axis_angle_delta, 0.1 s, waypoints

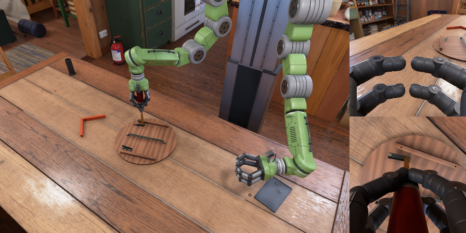R 430 -359 918, 3 2 -100, -63 77 0, 0, tips 20 -5 145, 18 7 145, -18 8 145, -18 -11 146. L 524 190 903, 56 -82 -11, -83 -56 -5, 5, tips 19 11 130, 18 -10 131, -18 -10 130, -18 10 131. Base. Camera 1129 320 1710, -61 -41 -68, -56 83 0

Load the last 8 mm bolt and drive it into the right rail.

right position: 0.0 0.0 -0.3; rotation: 0.50 0.55 -0.67 0.4; thumb: -0.2 0.8 -0.4; index: 0.0 -1.3 -0.6; middle: 0.0 -1.3 -0.7; ring: 0.0 1.4 -0.7
left position: 0.1 0.0 0.0; rotation: -0.73 0.67 0.14 0.5; gripper: 0.5; thumb: 0.0 -0.1 0.0; index: 0.0 0.0 -0.1; middle: 0.0 0.1 0.0; ring: 0.0 -0.1 0.0
base: 0.0 0.0 0.0
